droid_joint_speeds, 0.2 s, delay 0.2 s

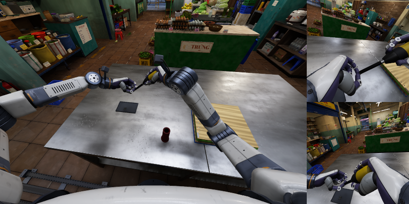R joints 45 15 -37 121 21 -83 83, 557 27 291, 26 71 -66, 96 -23 13, 27, tips 16 24 124, 24 65 125, 7 67 125, -10 43 56, -22 42 51. L joints 81 53 -92 93 129 -31 15, 584 106 192, -27 -76 -59, -95 30 4, 0, tips 18 -41 106, 20 -53 108, 7 -45 63, -10 -43 56, -22 -42 51. Torso joints 649. Base. Head 0 48. Camera 129 0 599, 67 0 -74, 0 -100 0

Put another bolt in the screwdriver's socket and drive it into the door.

[0.00, 0.00, 0.00, 0.00, 0.00, 0.00, 0.00, 0.88, 0.000, 0.000, 0.000, 0.000, 0.000, 0.000, 0.000, 0.000, 0.000, 0.000, 0.000, 0.000, 0.000, 0.000, 0.000, 0.24, -0.02, -0.25, 0.07, -0.28, 0.05, 0.41, 1.00, 0.005, -0.002, 0.000, 0.000, 0.000, 0.000, 0.000, 0.000, 0.000, 0.000, 0.000, 0.000, 0.000, 0.000, 0.000, 0.000, 0.000, 0.000, 0.00, 0.00, 0.00]
